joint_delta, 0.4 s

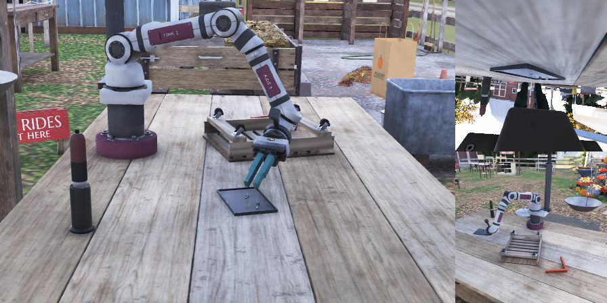R joints 18 69 81 -96 84 -56, 339 -342 35, -39 -82 -43, 90 -43 0, 10. Camera 271 -1607 475, 1 96 -28, 100 0 2

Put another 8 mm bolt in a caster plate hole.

R508509497495492507500
